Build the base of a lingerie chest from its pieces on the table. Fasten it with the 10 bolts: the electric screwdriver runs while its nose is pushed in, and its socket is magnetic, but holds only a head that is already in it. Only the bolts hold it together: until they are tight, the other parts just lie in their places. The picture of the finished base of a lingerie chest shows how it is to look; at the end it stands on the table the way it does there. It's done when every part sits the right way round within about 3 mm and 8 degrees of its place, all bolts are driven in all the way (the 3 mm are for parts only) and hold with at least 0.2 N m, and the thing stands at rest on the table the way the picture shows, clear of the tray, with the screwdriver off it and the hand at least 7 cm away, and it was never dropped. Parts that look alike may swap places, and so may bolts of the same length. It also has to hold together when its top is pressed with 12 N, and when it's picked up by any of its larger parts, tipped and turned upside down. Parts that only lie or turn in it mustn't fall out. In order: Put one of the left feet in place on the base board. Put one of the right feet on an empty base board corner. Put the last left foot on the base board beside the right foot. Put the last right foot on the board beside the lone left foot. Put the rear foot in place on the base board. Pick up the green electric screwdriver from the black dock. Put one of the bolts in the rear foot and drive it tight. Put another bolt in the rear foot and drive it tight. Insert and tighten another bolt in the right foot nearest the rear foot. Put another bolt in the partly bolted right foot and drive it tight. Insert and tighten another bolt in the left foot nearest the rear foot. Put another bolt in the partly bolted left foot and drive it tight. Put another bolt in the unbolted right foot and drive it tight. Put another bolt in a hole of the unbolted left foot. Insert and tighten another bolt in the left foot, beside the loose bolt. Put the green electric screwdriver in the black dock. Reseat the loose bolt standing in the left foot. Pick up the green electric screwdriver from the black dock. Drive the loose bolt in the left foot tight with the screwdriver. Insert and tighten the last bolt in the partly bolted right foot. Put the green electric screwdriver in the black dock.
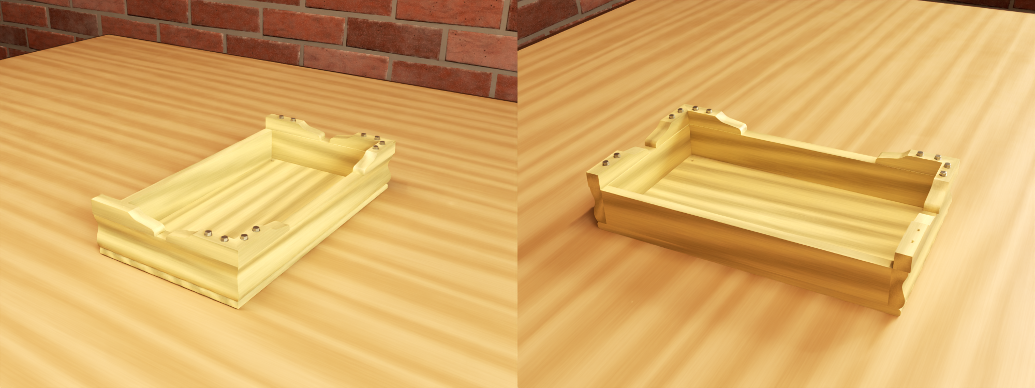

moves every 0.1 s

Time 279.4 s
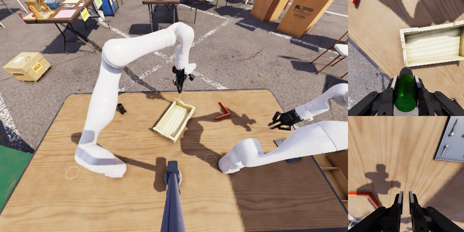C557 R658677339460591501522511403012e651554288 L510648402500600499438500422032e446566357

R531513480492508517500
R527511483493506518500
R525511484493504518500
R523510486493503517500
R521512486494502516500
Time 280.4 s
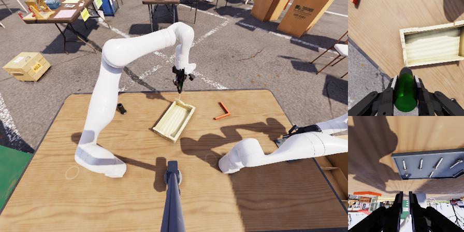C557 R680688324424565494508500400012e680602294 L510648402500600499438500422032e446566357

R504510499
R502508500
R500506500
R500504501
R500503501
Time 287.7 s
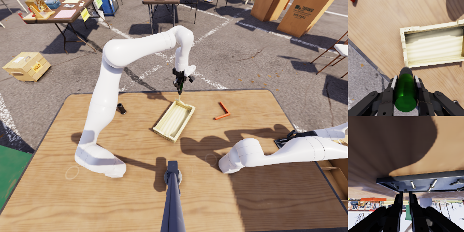C557 R681697321424564503496500400012e682607288 L510652403501600499438500422032e446567358

hold
hold
hold
L500506500
hold
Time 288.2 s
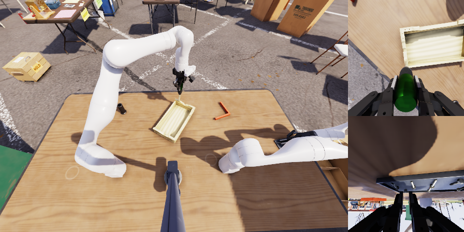C557 R681697321424564503496500400012e682607288 L510652403500600499438500422032e446567358

hold
hold
L500506500
hold
hold
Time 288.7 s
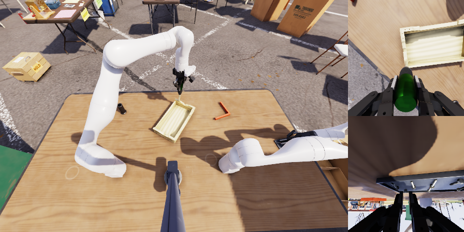C557 R681697321424564503496500400012e682607288 L510652403500600499438500422032e446567358

hold
L500506500
hold
hold
L500506500
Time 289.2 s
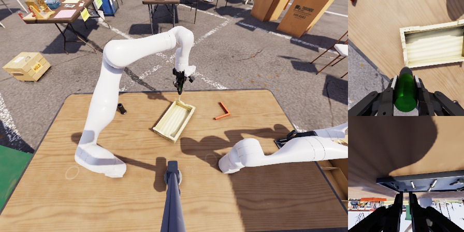C557 R681697321424564503496500400012e682607288 L510652403500600499438500422032e446567358

hold
L500506500
hold
L500506500
hold
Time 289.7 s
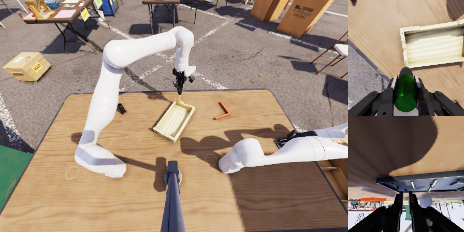C557 R681697321424564503496500400012e682607288 L510653403500600499438500422032e446567358

hold
L500506500
hold
hold
L500506500
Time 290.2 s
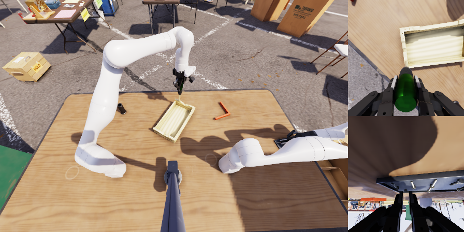C557 R681697321424564503496500400012e682607288 L510653403500600499438500422032e446567358

hold
hold
L500506500
hold
L500506500
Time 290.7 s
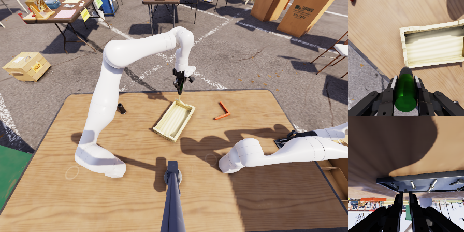C557 R681697321424564503496500400012e682607288 L510653403500600499438500422032e446567358

L500507500
hold
hold
hold
hold
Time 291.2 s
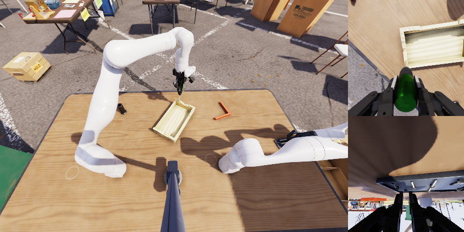C557 R681697321424564503496500400012e682607288 L510653403500600499438500422032e446567358

L500506500
hold
hold
L500506500
hold
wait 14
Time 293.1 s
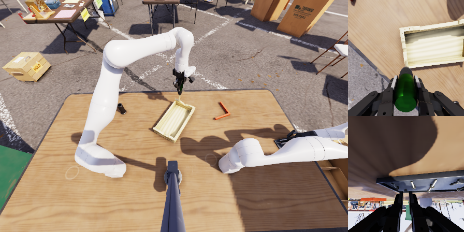C557 R681697321424564503496500400012e682607288 L510653403500600499438500422032e446567358

hold
hold
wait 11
R500500501500502500500 L500505500
R499500501500506500500 L500502500
R499500499500507500500 L500499500
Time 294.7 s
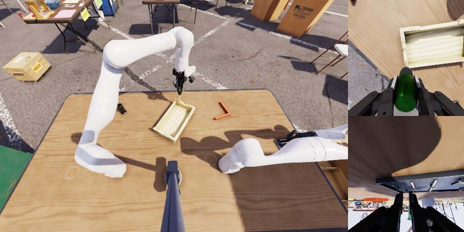C557 R681697321424564507491500400012e682606286 L510653403500600499438500422032e446567358

R499501499 L500498500
R500502501 L500498500
R500502500
R500502500
R500502500
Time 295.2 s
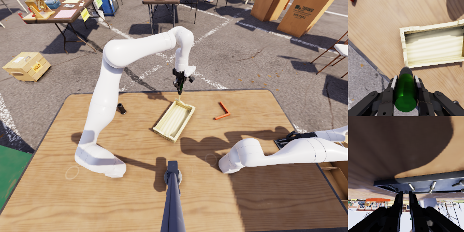C557 R681698321424564509489500401012e682606284 L510652403500600499438500422032e446567358

R500501500500500500488
hold
hold
hold
R501499499
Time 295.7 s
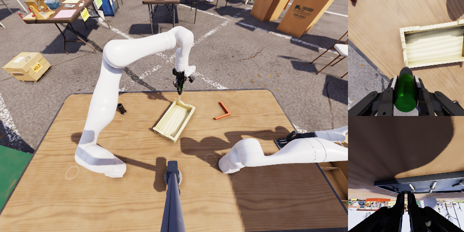C557 R681698321424564509489500401006e682606285 L510652403500600499438500422032e446567358

hold
R500501500
hold
hold
hold
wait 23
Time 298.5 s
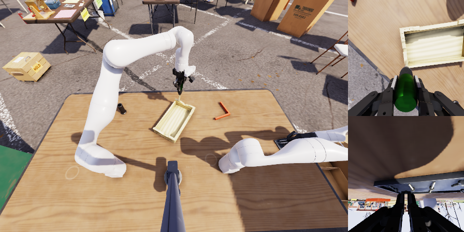C557 R681698321424564509489500401006e682606285 L510652403500600499438500422032e446567358

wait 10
R499500500
R497497500
R495492501 L499498499
R493485502 L498498498501500499500
R487481504 L497498496503500497500
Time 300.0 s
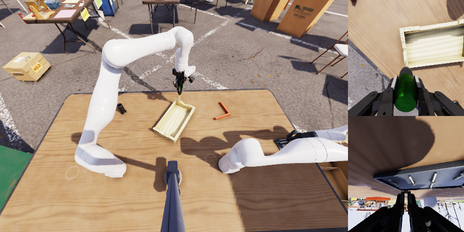C557 R679695321424564509489500401006e681602284 L510652402501600500438501422032e445566357

R477481508500500499500 L494498493505500495500e474480491
R470482512499501497500 L492499491508500493500
R466485514498501494500 L491500489509500492500e464474484
R463487515498501491500 L490501488509500492500
R461490517498500489500e476456495 L490502487510500492500
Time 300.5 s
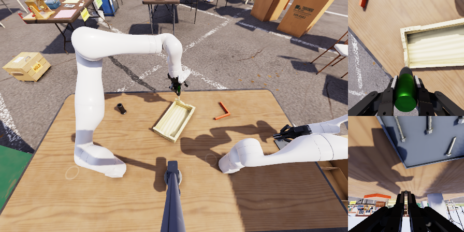C557 R663687328429570508488499401006e672582283 L506653398514598515439520423032e428553349

R461492518498500488500 L490502488509500492500
R459494518497501487500e471457503 L491502489508500493500
R456493520497501486500 L491502490507500494500
R454494521497501485500 L493500491506500495500
R455494521497501485500 L495496494503500497500
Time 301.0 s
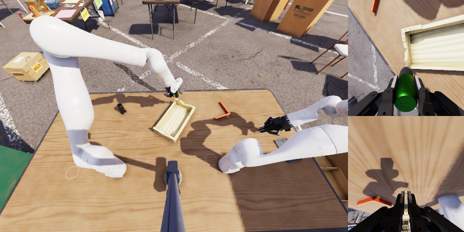C557 R641684338448585503486496401006e656560287 L501655392527591531444541428032e419542336

R455494521498501485500 L497493496501500499500
R454494521498501485500 L497493497
R454495520498502486500 L496491497
R457494519498502486500 L495487495
R461494518498501487500 L494484492
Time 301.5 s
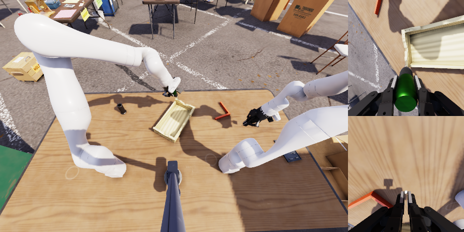C557 R617682349472596500483494402006e632542303 L499650390528591532444542429032e416539332

R465495517498500489500 L490485489499500501500
R468495515498501490500 L488486485498500501500
R469495514498501490500 L486487483497500502500
R470495515499501490500 L483489480496500503500
R471497514499500491500 L481491478495500504500
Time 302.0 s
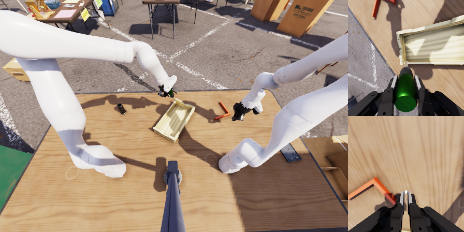C557 R600679357491599496480494402006e610535315 L492643382525592528443538427032e411535323

R471497514499500491500 L480493477495500505500
R471496514498501491500 L480494476495500505500
R471495514498501490500 L480496476494500505500
R470496514499500490500 L480497476494500505500
R468497514498500490500 L478498474494500505500
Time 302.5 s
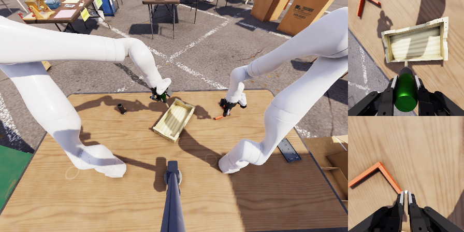C557 R585677364507599493478495403006e594535325 L482640369517597519440526424032e407532315

R467496516498501489500 L476498472494500506500
R465496517498501488500 L475499470493500506500
R460495519498501487500 L471499467492500507500
R455495520498501486500 L469498464491500507500
R453495521498500485500 L472498467492500506500
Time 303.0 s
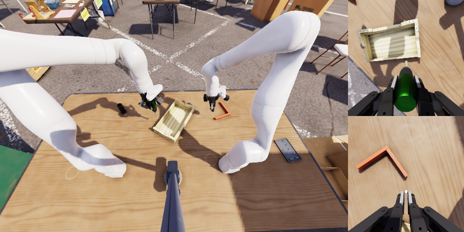C557 R567675373526596490475496403006e575541339 L469640355508599509438512422032e405529302

R453496521498500485500 L476499472493500505500e499497483
R453495522498501485500e441532528 L480500478495500504500
R454496521498501485500 L485500483497500503500
R457498519498500488500 L490499488
R463501517499500491500 L494499493
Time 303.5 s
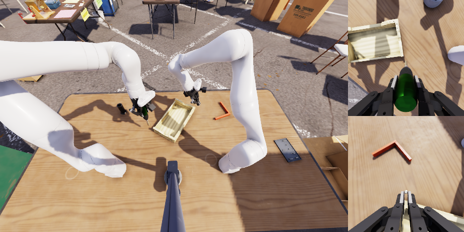C557 R543672384549586486473500404006e547558353 L459640342501600500438500422032e407527291

R470504515499500495500 L497499497
R475507512499500497500 L498499498
R482509509 L499499499
R488510506
R494510504
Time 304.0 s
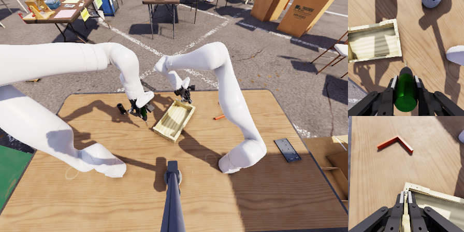C557 R529675390556582485473500404006e535569358 L458639341501600500438500422032e408527289

R499509502
R500507501
R501506500
R501504500
R501502500
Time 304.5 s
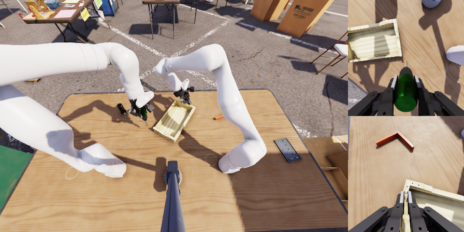C557 R528679391555582485473500404006e534571359 L458640341501600500438500422032e408527289

R500501500
R500501500
hold
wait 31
R500501501
R500502501
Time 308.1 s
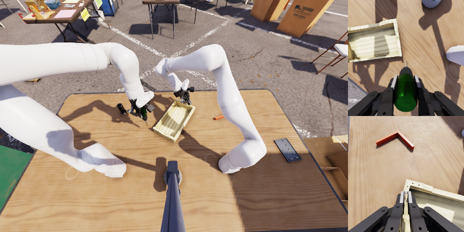C557 R528679391555582485473500404006e534572360 L458640341501600500438500422032e408527289

R500503501
hold
R499501500
R499501500
hold
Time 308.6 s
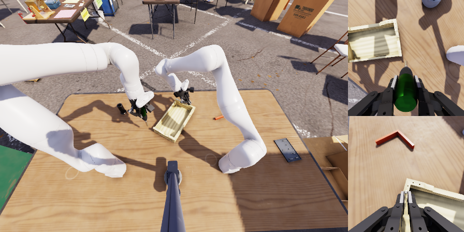C557 R528680391555582485473500404006e534572360 L458640341501600500438500422032e408527289

R500502500
hold
hold
R500501500
hold
R500502500
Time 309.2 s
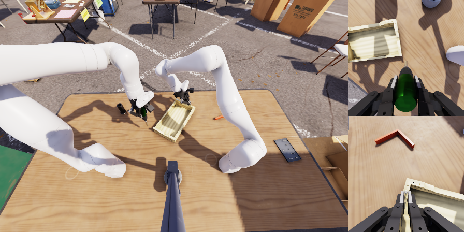C557 R528681391555582485473500404006e534573360 L458640341501600500438500422032e408527289

R500502500
hold
R500501500
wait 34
R500502500
R500503500
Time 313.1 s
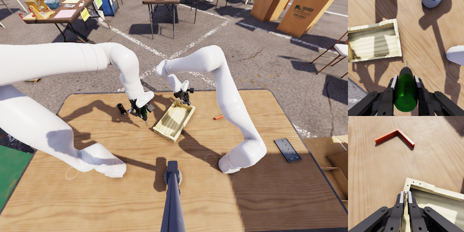C557 R528682391555582485473500404006e534573360 L458640341501600500438500422032e408527289

R500504500
R500503500500500500514
R500502500500500500506
hold
hold
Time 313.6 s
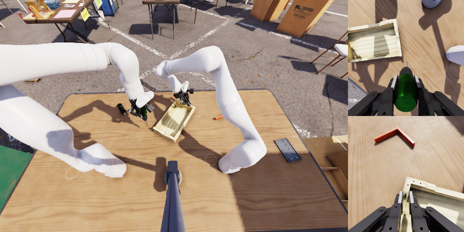C557 R528683391555582485473500404011e533574361 L458640341501600500438500422032e408527289

R500499500
R499496500
R498491501 L501499501
R496486501499500502500 L503499503
R496484501498499505500 L507499505
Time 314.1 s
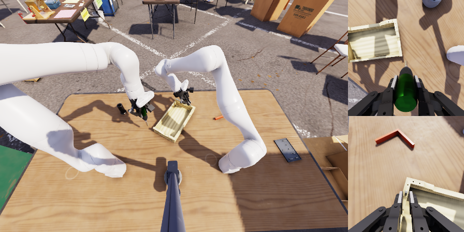C557 R527680391555582484473499404012e534573360 L458639341501600500438500422032e407527290

R500486501495497512500 L513499508
R502490500492495519495 L519498512
R505494499491494524500 L524498516
R505495498490493527500 L528498519
R507496498491493528500 L534498522
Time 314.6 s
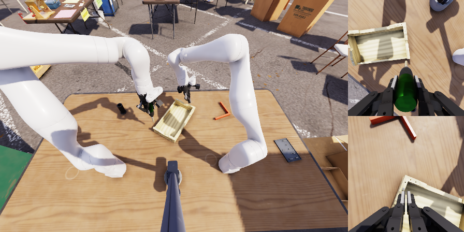C557 R528675391531593478484482403004e556562361 L467639347501600500438500422032e406531309

R507498498492493528500 L538497524
R506499498493493528500 L539498526
R507500498493493528500e573510511 L539498526
R507500498494493528500e580521514 L538498526
R508501498495493529500 L539497527
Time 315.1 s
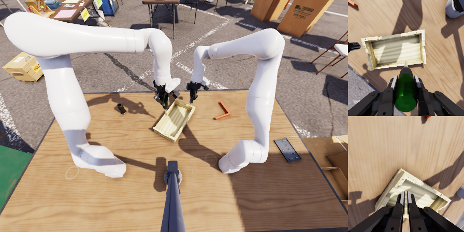C557 R532674390484593466513468406005e591563365 L489638361500600499438500422032e418540332

R507500498496493530500 L540497528
R507501498497494531500 L541497528
R507502497498494531500 L542497528
R507503498498495531500 L542498529
R507503499499495532500 L543499529
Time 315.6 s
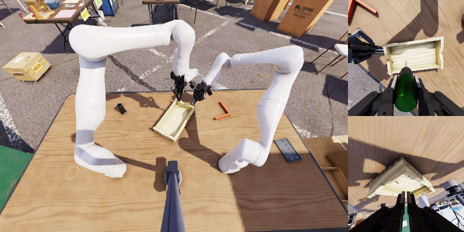C557 R535675389443571458539479410005e625583367 L510637376500600499438500422032e438552346

R507504499500496530500 L541502527
R506505498500497527500 L538504525
R503507498500498521500 L532508522
R503512499500499514500 L525511517
R501514499500500507500 L518513512
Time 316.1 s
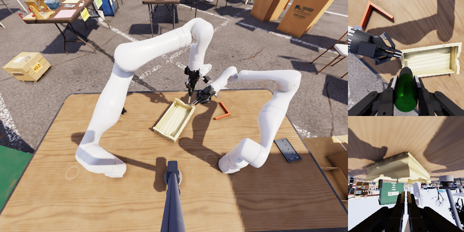C557 R538678388421543456549499413005e644611367 L528640388500600499438499422032e459568352

R501513500 L510514507
R500508501 L504513504
R500504500500500500500 L501511501
R500503499 L500507501
R501504500 L500504500
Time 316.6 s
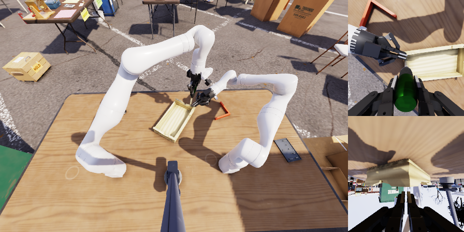C557 R538682388420541456548500413005e645616367 L531647390500600500438500422032e461572354

R500505500 L500502500
R500504500 L500502500
R500503500
R500503500 L500500500
R500503500
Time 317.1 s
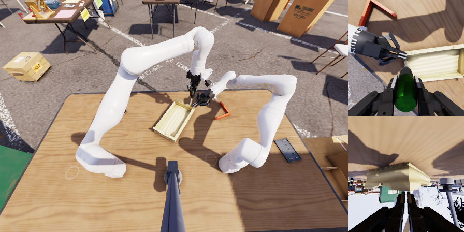C557 R538684388420541456548500412005e645617367 L531648390501600500438500422032e461572354

R500503500
hold
hold
hold
hold
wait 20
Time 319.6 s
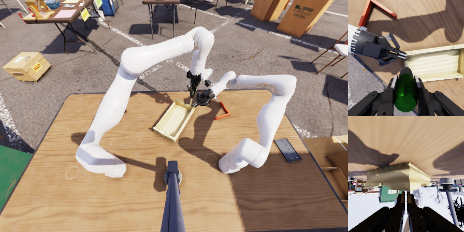C557 R538684388420540456548500412004e645617367 L531648390501600500438500422032e461572354

hold
L500501500
L501502501
L501503501
hold
L500502500
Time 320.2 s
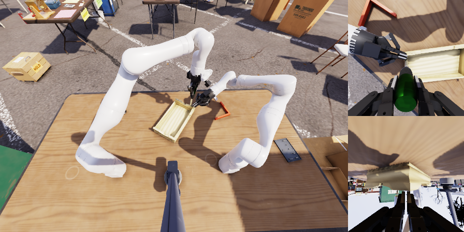C557 R538684388420540456548500412004e645617367 L531649390501600500438500422032e461572354

L500502500
L500502500
L500502500
L500503500
L499504501
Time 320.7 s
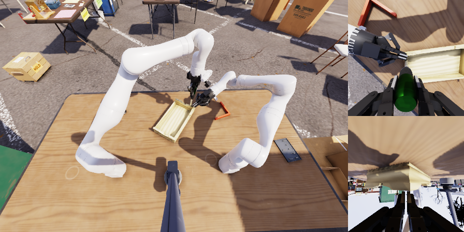C557 R538684389420540456548500412004e645617367 L531650391501600500438500422032e461572355

L499505500
L499506500
L500505499
L500504499
L501506500
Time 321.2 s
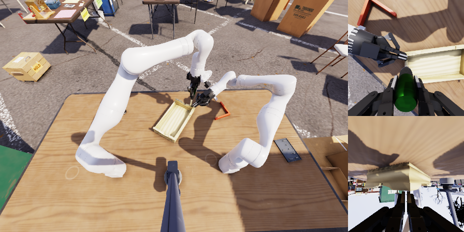C557 R538684389420540456548500412004e645617367 L531651390501600500438501422032e461572355

L501506500
L501506501
L500506501
hold
L499506501
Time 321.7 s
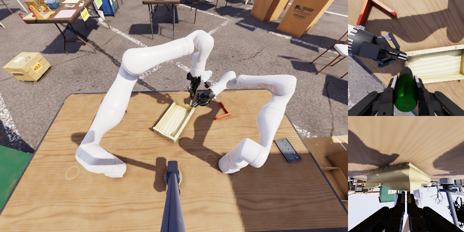C557 R538684389420540456548500412004e645617367 L532651391500600500438500422032e461573355

L499506501
L498506500e496502504
L499506500
hold
L500506500
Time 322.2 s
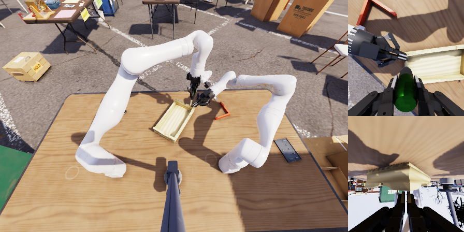C557 R538684389420540456548500412004e645617367 L531652391501600500438500422032e461573356

hold
L500506500
hold
hold
hold
